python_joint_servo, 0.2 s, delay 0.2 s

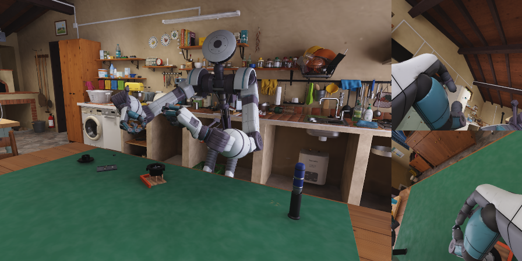R joints 73 34 -36 86 82 -68 63, 833 -81 298, -23 88 -42, 89 1 -46, 3, tips 24 41 133, 27 73 136, 9 56 79. L joints 63 17 -12 70 128 -53 -35, 883 88 387, 0 -100 -3, -71 2 -71, 11, tips 24 -35 133, 26 -81 135, 8 -54 93. Torso joints 479. Base. Camera 1669 665 531, -86 -46 -21, -48 88 2
right.servo_j([1.275, 0.594, -0.624, 1.502, 1.436, -1.185, 1.107])
right.gripper.move(0.003)
right.move_thumb(0.024, 0.041, 0.133)
right.move_index(0.027, 0.073, 0.136)
right.move_middle(0.009, 0.056, 0.079)
left.servo_j([1.108, 0.291, -0.217, 1.222, 2.242, -0.922, -0.606])
left.gripper.move(0.011)
left.move_thumb(0.024, -0.035, 0.133)
left.move_index(0.026, -0.081, 0.135)
left.move_middle(0.008, -0.054, 0.093)
torso.move(0.479)
base.move(0.000, 0.000, 0.000)

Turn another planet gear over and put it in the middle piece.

right.servo_j([1.292, 0.534, -0.607, 1.491, 1.443, -1.122, 1.395])
right.gripper.move(0.000)
right.move_thumb(0.025, 0.046, 0.131)
right.move_index(0.028, 0.068, 0.133)
left.servo_j([1.106, 0.234, -0.244, 1.232, 2.236, -0.868, -0.626])
left.move_thumb(0.025, -0.035, 0.133)
left.move_index(0.026, -0.080, 0.135)
left.move_middle(0.008, -0.054, 0.092)
